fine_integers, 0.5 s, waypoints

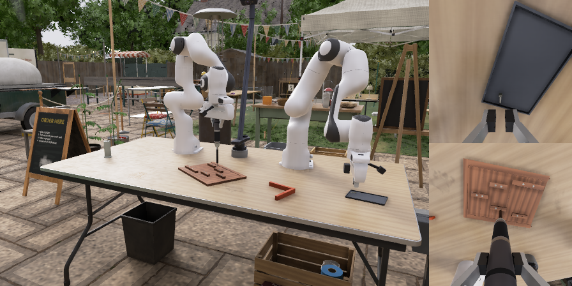R 357 22 249, 2 0 -100, -37 -93 -1, 30. L 366 683 49, -1 0 -100, 98 19 -1, 12. Camera 1811 738 511, -87 -44 -21, -45 89 0
35661,2246,24884,-30772,5894,-276,2964,36562,68268,4885,-19995,-24163,34,1160

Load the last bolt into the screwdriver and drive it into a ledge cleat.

35411,2238,23972,-30773,5888,-272,0,36535,68261,4915,-19994,-24164,34,1160
